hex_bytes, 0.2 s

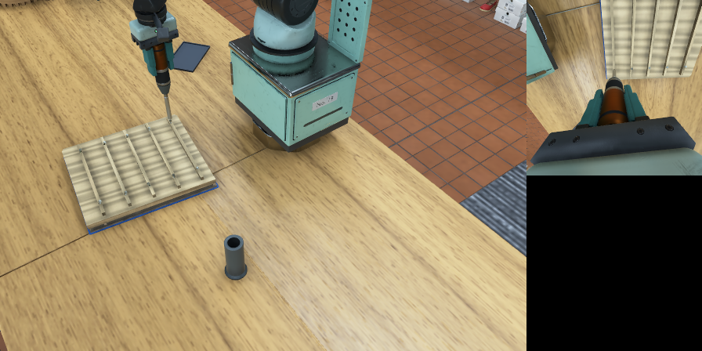R -250 695 1019, 0 100 0, -82 0 -58, 35. Camera 912, 0 73 69, 100 1 0

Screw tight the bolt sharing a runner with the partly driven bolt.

7FD7FE820800800800FF5
